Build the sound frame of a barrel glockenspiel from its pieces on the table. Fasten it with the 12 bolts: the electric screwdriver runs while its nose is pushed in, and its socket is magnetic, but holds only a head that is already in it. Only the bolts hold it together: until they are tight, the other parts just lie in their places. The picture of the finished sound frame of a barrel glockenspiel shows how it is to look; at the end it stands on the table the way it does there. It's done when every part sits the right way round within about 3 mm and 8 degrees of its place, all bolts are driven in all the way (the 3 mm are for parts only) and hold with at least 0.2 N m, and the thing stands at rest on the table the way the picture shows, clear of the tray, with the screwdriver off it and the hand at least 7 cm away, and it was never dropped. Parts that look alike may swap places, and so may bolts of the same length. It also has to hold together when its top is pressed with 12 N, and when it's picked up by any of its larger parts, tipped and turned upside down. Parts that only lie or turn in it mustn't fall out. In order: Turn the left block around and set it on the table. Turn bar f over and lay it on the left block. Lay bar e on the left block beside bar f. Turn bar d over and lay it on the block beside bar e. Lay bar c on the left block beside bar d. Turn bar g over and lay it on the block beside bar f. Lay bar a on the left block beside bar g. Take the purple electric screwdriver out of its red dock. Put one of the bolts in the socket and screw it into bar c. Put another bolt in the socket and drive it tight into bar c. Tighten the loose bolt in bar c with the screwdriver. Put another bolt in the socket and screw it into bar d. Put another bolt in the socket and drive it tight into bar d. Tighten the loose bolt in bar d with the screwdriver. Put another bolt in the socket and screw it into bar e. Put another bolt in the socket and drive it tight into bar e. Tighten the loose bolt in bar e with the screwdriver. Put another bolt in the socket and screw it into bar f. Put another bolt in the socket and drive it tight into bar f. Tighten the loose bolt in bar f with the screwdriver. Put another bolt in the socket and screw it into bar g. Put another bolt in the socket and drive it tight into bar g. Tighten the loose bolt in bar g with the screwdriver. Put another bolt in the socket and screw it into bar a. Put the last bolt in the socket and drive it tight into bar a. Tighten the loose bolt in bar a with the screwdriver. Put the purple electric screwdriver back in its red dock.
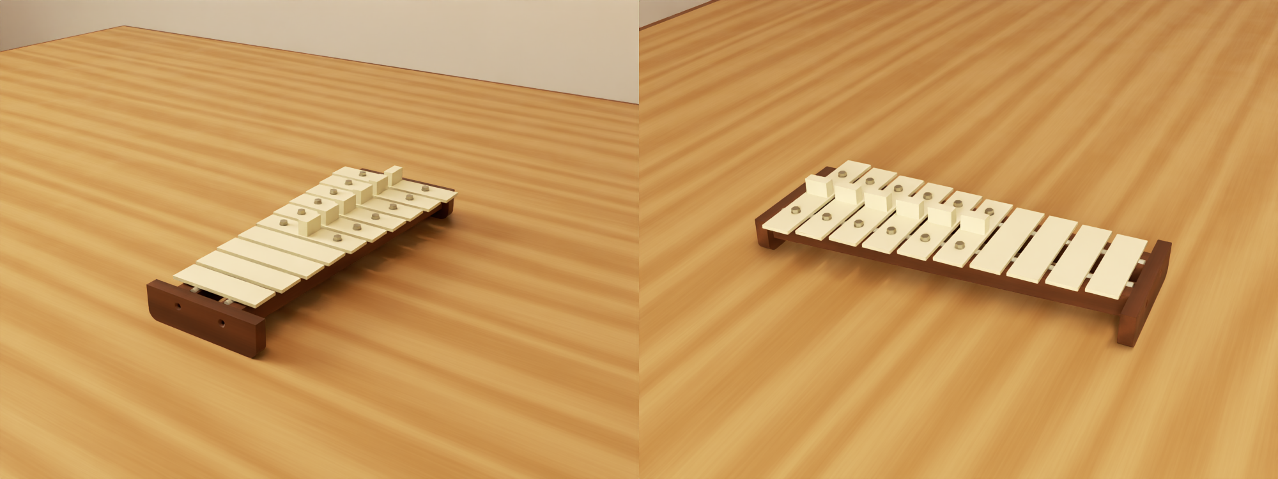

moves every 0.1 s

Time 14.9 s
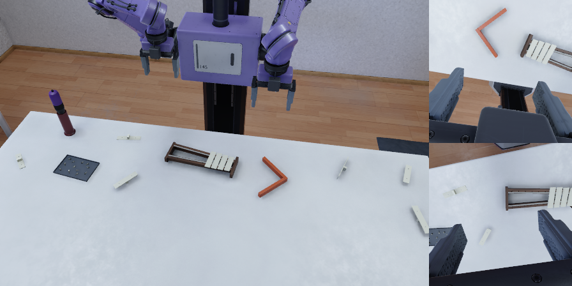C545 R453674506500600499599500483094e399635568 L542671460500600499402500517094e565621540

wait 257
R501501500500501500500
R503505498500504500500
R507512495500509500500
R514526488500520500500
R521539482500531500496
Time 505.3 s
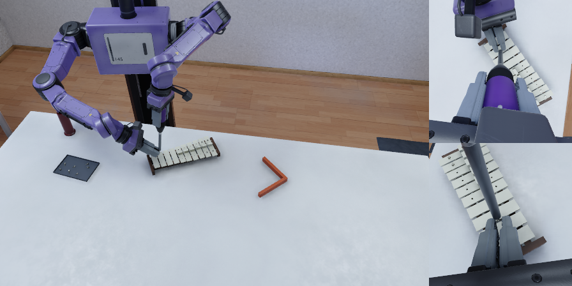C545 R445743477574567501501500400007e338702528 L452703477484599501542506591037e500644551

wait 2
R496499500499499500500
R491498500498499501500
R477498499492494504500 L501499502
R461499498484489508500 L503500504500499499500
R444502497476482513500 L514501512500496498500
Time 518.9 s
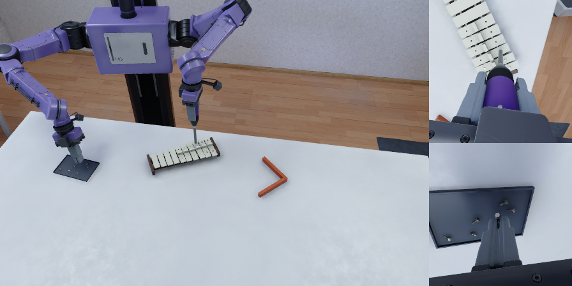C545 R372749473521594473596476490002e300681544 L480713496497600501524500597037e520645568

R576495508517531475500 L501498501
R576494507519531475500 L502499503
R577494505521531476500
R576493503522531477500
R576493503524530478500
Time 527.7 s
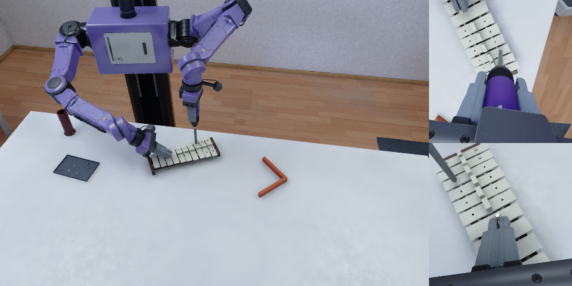C545 R455749479575567501501499400002e348707529 L480715497498600500524501597037e521645569

hold
hold
hold
hold
hold
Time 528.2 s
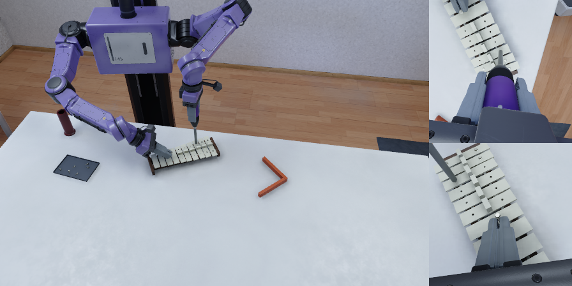C545 R455749479575567501501500400002e348707529 L480715497498600500524501597037e521645569

hold
hold
hold
hold
hold
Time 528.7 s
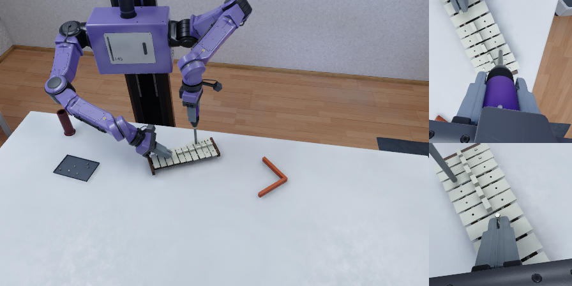C545 R455749479575567501501500400002e348707529 L480715497498600500524501597037e521645569

hold
L500502500
L500499500
hold
L501499500
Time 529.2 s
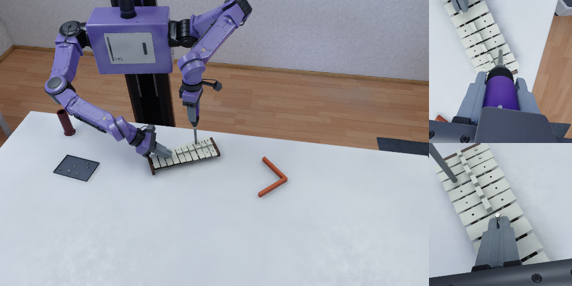C545 R455749479575567501501500400002e348707529 L480714497498600500524501597037e520645569

hold
hold
hold
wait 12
L500497500
L499493500
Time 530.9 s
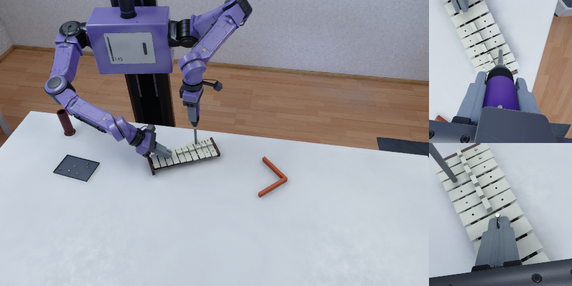C545 R455749479575567501502500400002e348707529 L480714497497600500524501597037e521645569

L495486497501501500500
R498504500 L489478493501502501500
R498502500 L477473484500505503500
R497498500 L462471474499507506500
R490493498 L451471467499510508500
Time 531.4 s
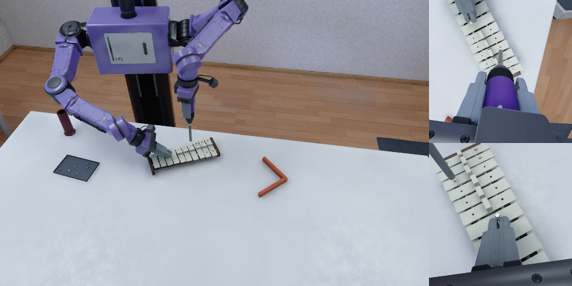C545 R455749480574567501501500400002e347707529 L474706492494600501528501596037e515642566

R479489495 L445471465499511509500
R471486494 L448476469498510509500e469502469
R471487494 L456484475498509507500
R479490496 L468494482498506505500
R489493497 L482502490
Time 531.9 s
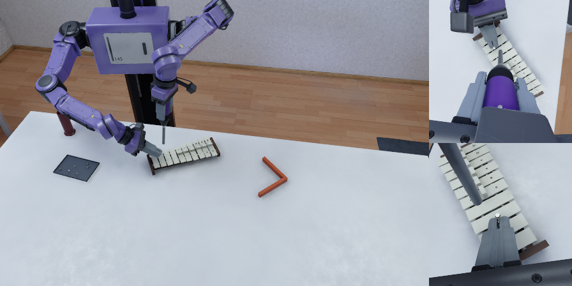C545 R446744477574567501501500400002e340704529 L454698480484599501541505591037e503642554

R496496499 L492505495
R499497500 L498504499
L499502500
R500499501 L500501501
R500499501
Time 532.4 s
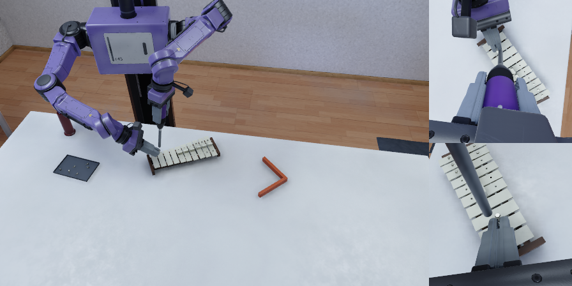C545 R445743477574567501502500400002e339704529 L452700479483599501542507591037e501643552

L500500501
hold
hold
hold
hold
R500500500
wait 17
L500499500
L500500498
L500501496
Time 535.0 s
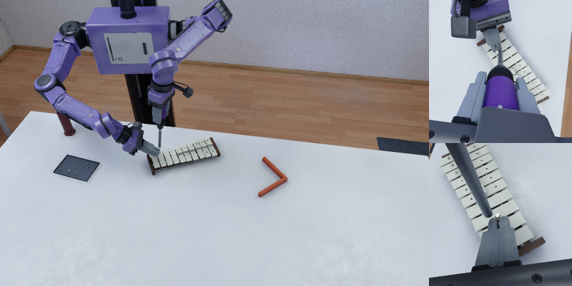C545 R445743477574567501501500400002e339704529 L452700479483599501542507591037e502643552

L500502495500500499500
L500502495
L500502496
L500501498
R500499501 L500501499
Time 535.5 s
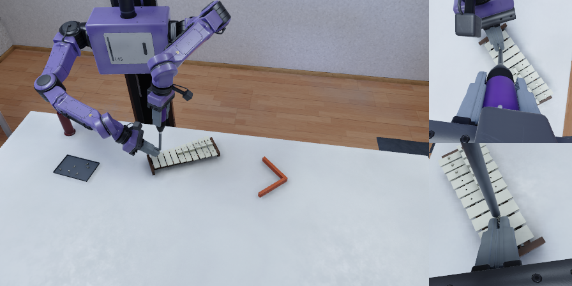C545 R445743477574567501501500400002e339704529 L452702477484599501542506591037e500644551

L501501499
L501501500
L501501502
L500501504
R500498500 L498500503
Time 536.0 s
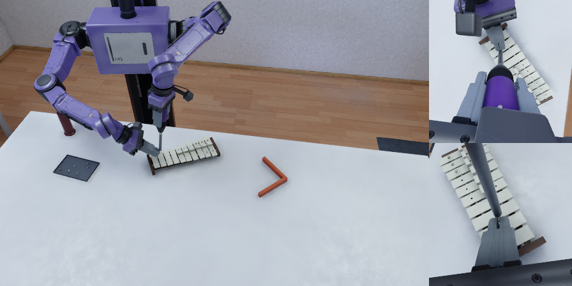C545 R445743477574567501502500400002e339704529 L453702477484599500542506591037e501644551

L496499501
L496499498
L498500496
L501501497
L504501499500500500500
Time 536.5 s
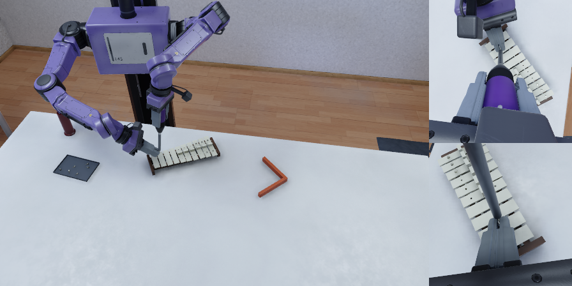C545 R445743477574568501501500400002e339703529 L452702476484599501542506591037e499644550

R500498501 L504501502
L502501504
L499500504
L497500502
L497500499
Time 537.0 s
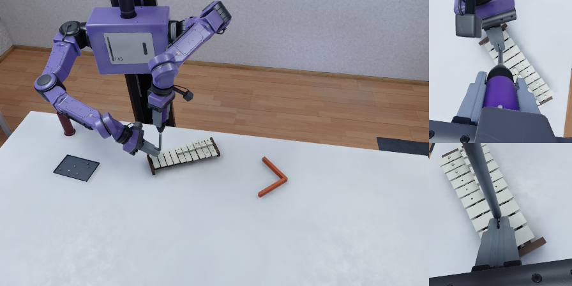C545 R445743477574568501502500400002e339704529 L452702477484599500542507591037e500644551

L498500498
hold
L500500500500498500500
L500500501501491500500
L499500501502481500500
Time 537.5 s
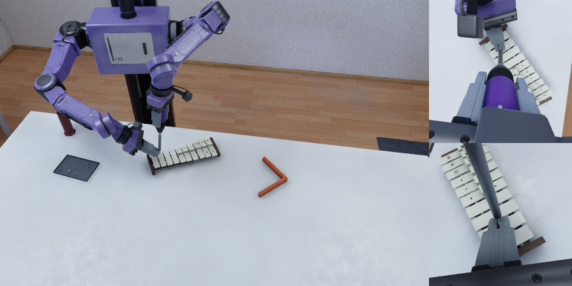C545 R445743477574568501501500400002e339703529 L452702476484599501539505592037e499644550

L499500501504470500500
L498500500505461500500
L499500501506457500500e491491504
L499500501506455500500
L499501501506455500500
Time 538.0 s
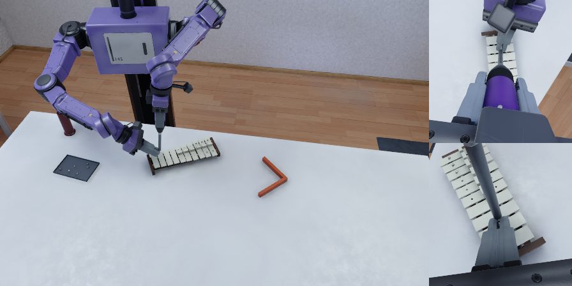C545 R445743477574567501502500400002e339704529 L452702476484599500488498599037e496640552

L499500500506455500500
L500500500506456500500
L500499500506459501500
L500499500504469501500
L500499501503480501500
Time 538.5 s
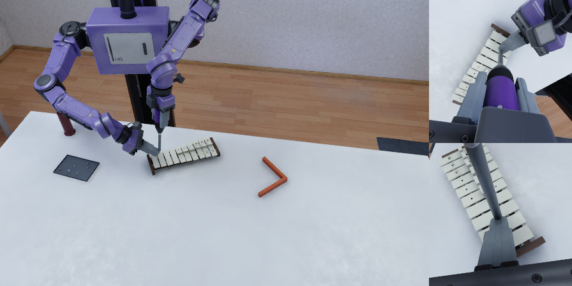C545 R445743477574567501502500400000e339704529 L452703477484599498434491574037e490636554

hold
L500500501
L500499500
L500499500500500500500
hold
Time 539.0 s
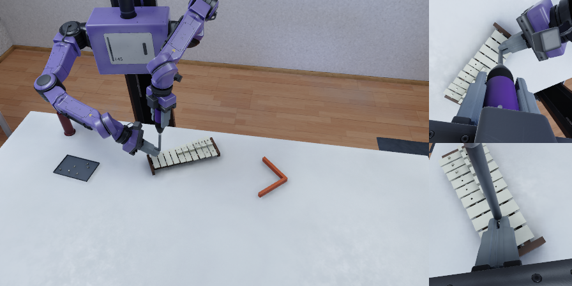C545 R445743477574567501501500400002e339704529 L452703477484599498428490568037e490635555

hold
hold
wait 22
R500500500500500500514
R500500500500500500507
hold
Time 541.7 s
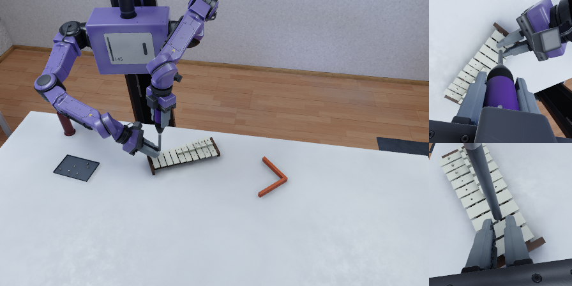C545 R445743477574567501501500400011e339704529 L452703477485599498428490568037e490635554

hold
hold
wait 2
R497499501
R492498501500500501500
R477498501499500506500 L501499501
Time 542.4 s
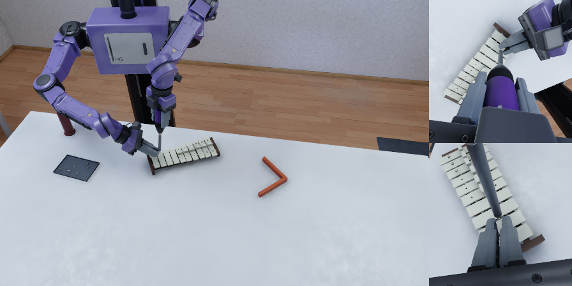C545 R443743477573568501501500400007e338704529 L452703477484599498428490568037e490635554

R460501502499500512500 L504499502500501499500
R443504501500500520500 L517501504500503498500
R432508501500500526500 L534503506499506496500
R424509500500500530500 L552505508499509494500e527502511
R421510501500500533500 L564507510499511492500
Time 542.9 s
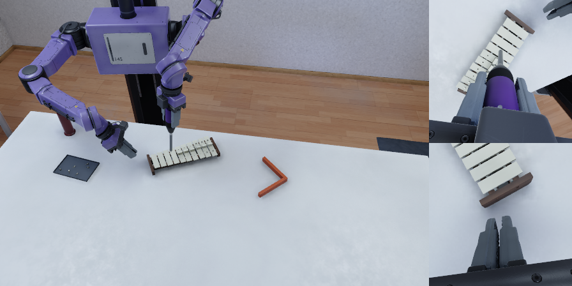C545 R418745477549587500501499400007e328694530 L464704478489599498432494573037e494635557

R419509501501500533500 L564508510500511492500
R419508501501500534500 L557508509500510492500
R419507501500500533500 L542510508500507494500
R419506501500500534500 L527512507
R425506501500501531500 L514511505500502499500
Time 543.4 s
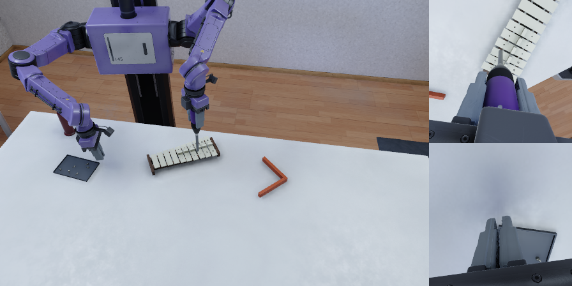C545 R385749477505600499501499400007e321680532 L483709482497600498441500581037e504636562

R433507500500501528500 L507509504
R451511500500501520500
R471516499500500513500 L501502501
R487515500 L500500501
R496511500
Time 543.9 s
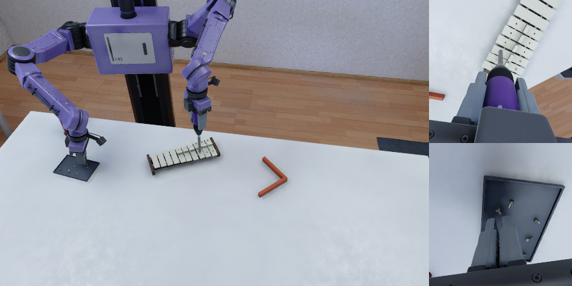C545 R370754477483598499501499400007e321676533 L485711482497600499441500581037e505637562

R499505500
L500498501
hold
hold
R500500500
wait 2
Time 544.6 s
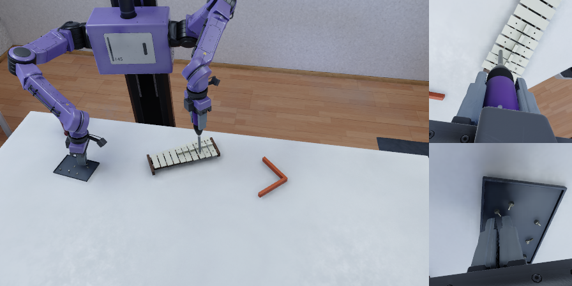C545 R370755477482598499501499400007e321677532 L485711482497600499441500581037e506637562

hold
hold
hold
hold
hold
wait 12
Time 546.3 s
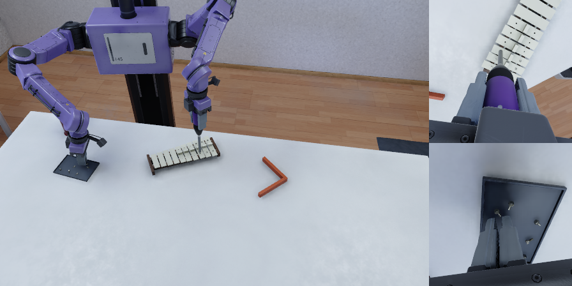C545 R370755477482598499501499400007e321677532 L485711482497600499441500581037e506637562

hold
hold
hold
hold
hold
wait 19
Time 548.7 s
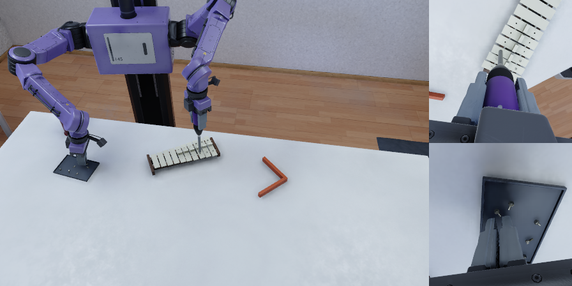C545 R370755477482598499501499400007e321677532 L485711482497600499441500581037e506637562

hold
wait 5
L500499501500500499506
R499501500500501500500 L501499501
R499502500 L502499502
R499504500500502500500 L502500503499500500500
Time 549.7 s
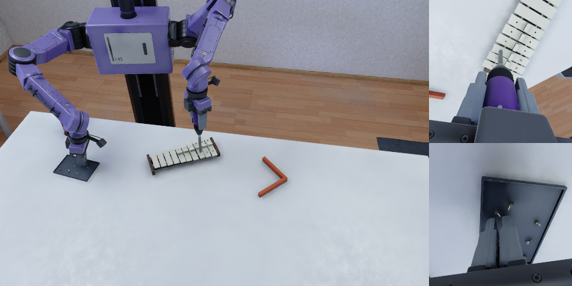C545 R369755477482598500500500400007e321677532 L485711483498600499441500581037e505637562

R500505500 L502501503
R500505501
R500505501 L500501501
R500505500 L500501501
L500501501
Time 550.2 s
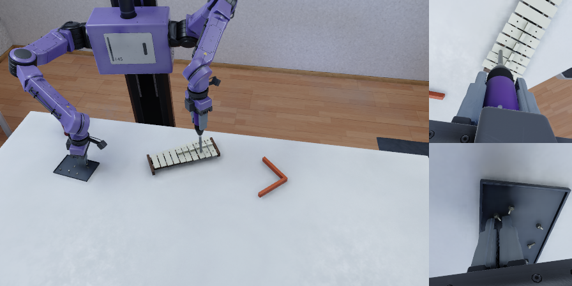C545 R369757476482598500499499400007e322678532 L486712483498600498441501581037e506637563

R500502500 L501501501
L502500501
L501500502
R500502500500500500503 L499500503
R500502500500500500503 L496499501
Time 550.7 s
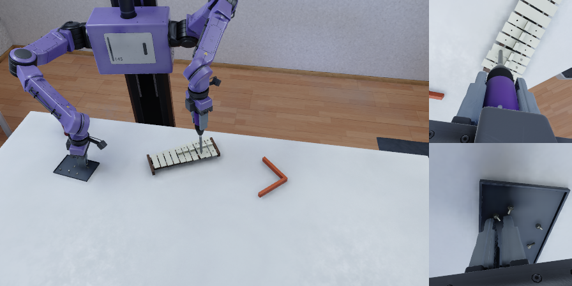C545 R370757476482598500499499400010e322678532 L486713484498600497441501581037e507637563

R500502501500500500497 L496498498
L497499496501500500500
R499502500500500500497 L501500496
L503500498
L504499502
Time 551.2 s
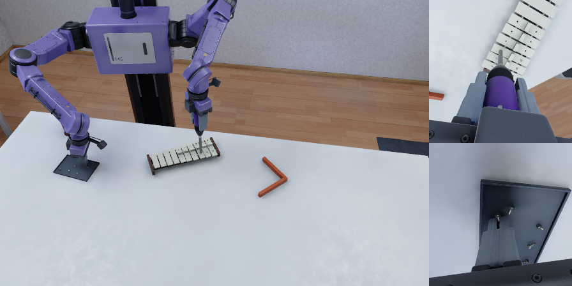C545 R370757477482598500499500400002e322678532 L486713483498600499441500581037e506637562

L501498503
L498498503
R499502500500500500506
L498499499
hold
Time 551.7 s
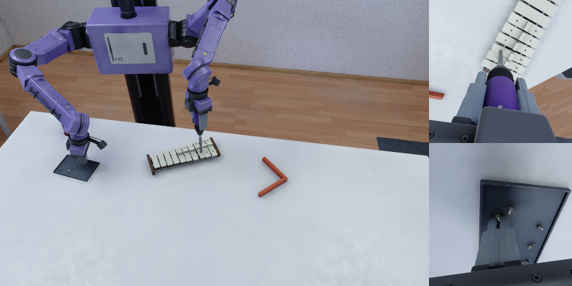C545 R370757477483598500499500400002e322678532 L485713484498600498441501581037e506637563

L500499499
hold
hold
hold
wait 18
R499501500500500500492 L499499500500500500492
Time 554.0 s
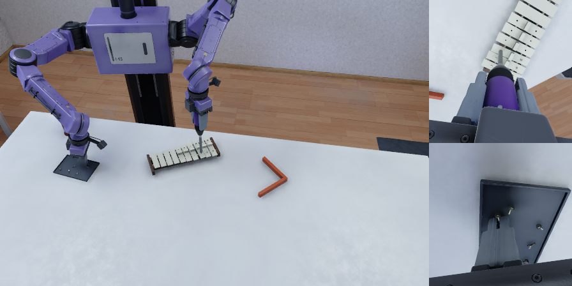C545 R370757477483598500499500400002e322678532 L486713484498600498441500581037e506637563

R499498500
R501493499
R507486500500500498500 L499500499
R518480501500500494500
R537481502500500487500 L500500500
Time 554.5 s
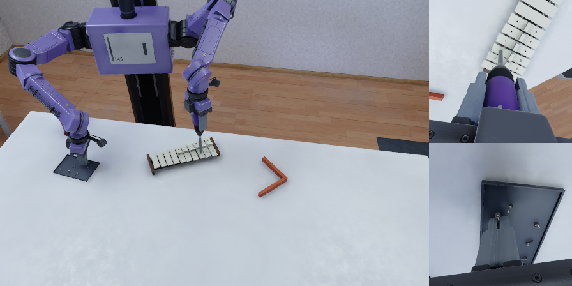C545 R372754476485599500499500400002e322677532 L485713483498600498441500581037e506637562

R555485502500499481500 L500501500
R569489503501499476500 L501501500
R577492503500499474500e513524493 Le504503499
R580492502500500473500 L502501501
R581493501500500473500 L502501503
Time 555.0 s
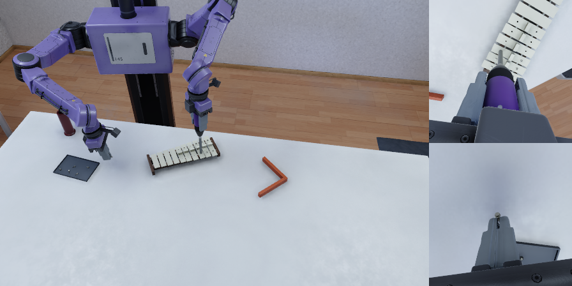C545 R398749478515599501500501400002e326683530 L486714483498600498441500581037e507638562

R580492501500499472500 L499501503
R579492502500499472500 L497501502
R577491502499500472500 L496501499
R576490503499500472500 L497501496
R576490503499500473500 L500501496
